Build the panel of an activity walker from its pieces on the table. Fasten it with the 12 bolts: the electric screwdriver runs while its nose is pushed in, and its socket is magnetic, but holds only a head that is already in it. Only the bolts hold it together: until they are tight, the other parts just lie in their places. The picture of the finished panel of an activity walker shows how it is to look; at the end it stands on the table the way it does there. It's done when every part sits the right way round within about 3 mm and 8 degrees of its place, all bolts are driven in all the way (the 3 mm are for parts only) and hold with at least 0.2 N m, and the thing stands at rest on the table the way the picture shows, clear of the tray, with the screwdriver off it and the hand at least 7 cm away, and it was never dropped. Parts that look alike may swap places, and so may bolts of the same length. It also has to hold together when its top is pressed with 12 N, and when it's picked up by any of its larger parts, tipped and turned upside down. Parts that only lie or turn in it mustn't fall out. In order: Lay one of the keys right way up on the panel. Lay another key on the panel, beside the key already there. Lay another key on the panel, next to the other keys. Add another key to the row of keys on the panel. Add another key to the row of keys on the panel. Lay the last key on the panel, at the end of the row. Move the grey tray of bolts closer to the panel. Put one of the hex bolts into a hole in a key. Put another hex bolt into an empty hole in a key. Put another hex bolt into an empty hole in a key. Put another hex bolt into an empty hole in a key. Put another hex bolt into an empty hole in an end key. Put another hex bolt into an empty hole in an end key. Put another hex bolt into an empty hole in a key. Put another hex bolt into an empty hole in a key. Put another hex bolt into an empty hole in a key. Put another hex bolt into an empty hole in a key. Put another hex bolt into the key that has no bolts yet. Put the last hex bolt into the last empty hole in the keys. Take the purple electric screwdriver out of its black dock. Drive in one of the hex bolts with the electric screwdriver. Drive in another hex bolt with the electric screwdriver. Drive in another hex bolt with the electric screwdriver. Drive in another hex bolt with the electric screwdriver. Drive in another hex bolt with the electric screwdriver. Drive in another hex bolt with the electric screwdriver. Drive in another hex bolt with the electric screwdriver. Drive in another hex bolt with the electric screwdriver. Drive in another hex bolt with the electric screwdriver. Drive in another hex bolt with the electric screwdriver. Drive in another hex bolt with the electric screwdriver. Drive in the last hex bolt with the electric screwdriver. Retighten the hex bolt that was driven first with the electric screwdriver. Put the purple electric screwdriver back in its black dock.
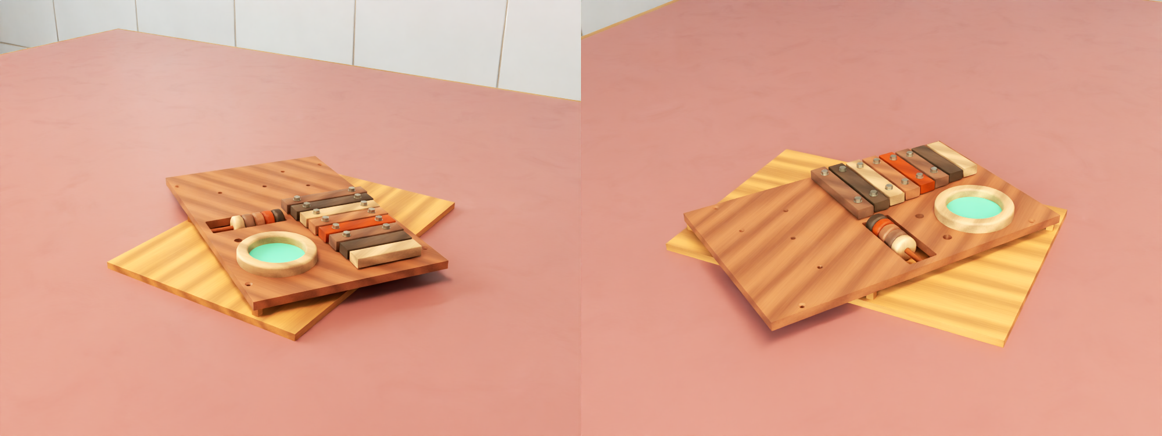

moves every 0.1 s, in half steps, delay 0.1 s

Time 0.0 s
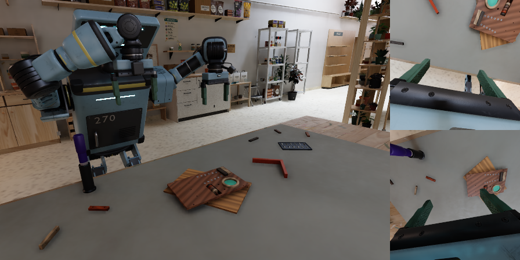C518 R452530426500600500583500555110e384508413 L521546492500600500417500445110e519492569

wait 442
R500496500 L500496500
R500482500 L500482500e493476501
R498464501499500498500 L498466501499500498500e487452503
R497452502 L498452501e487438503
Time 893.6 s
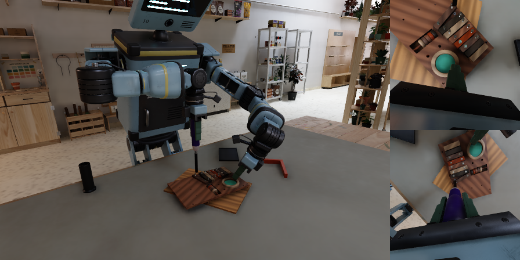C518 R498569443500600500539500408034e433513402 L534607433453585524545500589000e563544496

hold
hold
hold
hold
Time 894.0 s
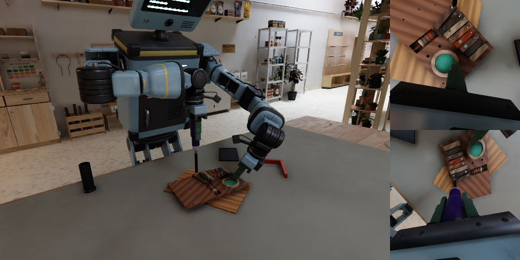C518 R498569443500600500539500408034e433513402 L534607433453585524545500589000e563544496

hold
hold
hold
hold
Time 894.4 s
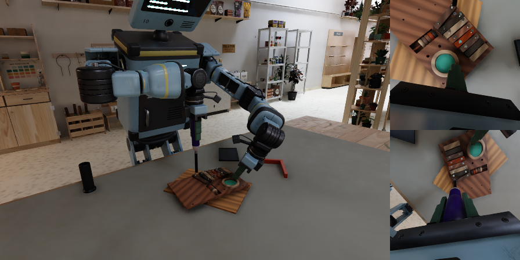C518 R498569443500600500539500408034e433513402 L534607433453585524545500589000e563544496

hold
hold
hold
hold
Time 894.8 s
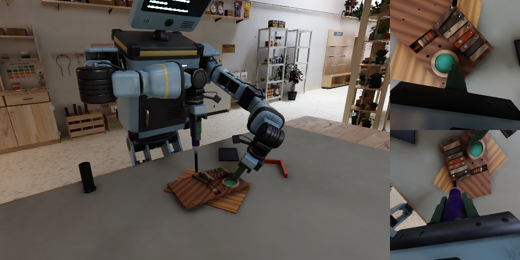C518 R498569443500600500539500408034e433513402 L534607433453585524545500589000e563544496

hold
hold
hold
hold
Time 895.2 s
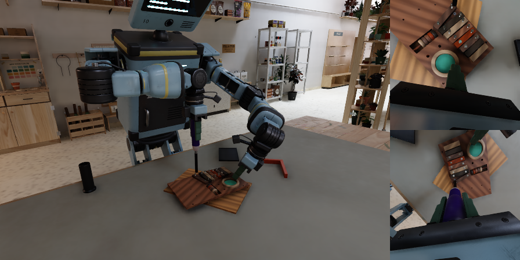C518 R498569443500600500539500408034e433513402 L534607433453585524545500589000e563544496

hold
hold
hold
hold
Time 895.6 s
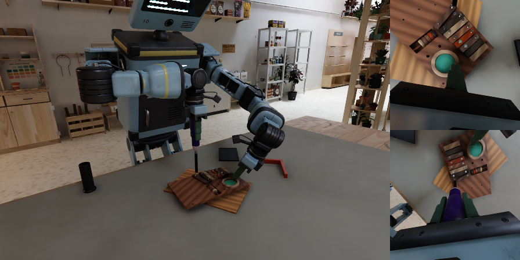C518 R498569443500600500539500408034e433513402 L534607433453585524545500589000e563544496

hold
hold
hold
hold
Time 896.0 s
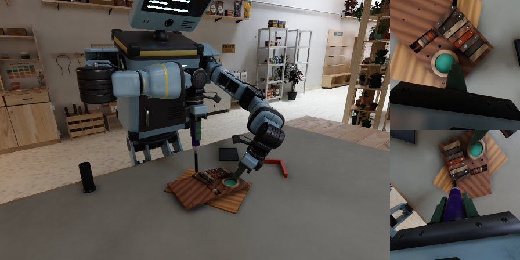C518 R498569443500600500539500408034e433513402 L534607433453585524545500589000e563544496

hold
hold
hold
hold
